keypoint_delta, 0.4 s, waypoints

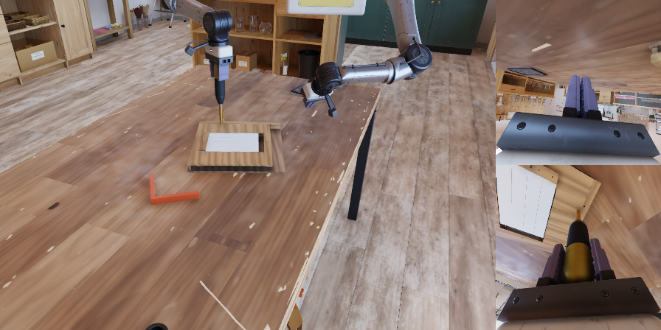R -97 434 1335, 0 100 -1, -56 0 83, 36. L 224 557 1395, -27 76 60, -92 -1 -40, 3. Base. Camera 650, 0 51 86, 100 0 0

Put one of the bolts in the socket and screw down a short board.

R501503501480501529519500470 L521545426432394537435394550 B499500500
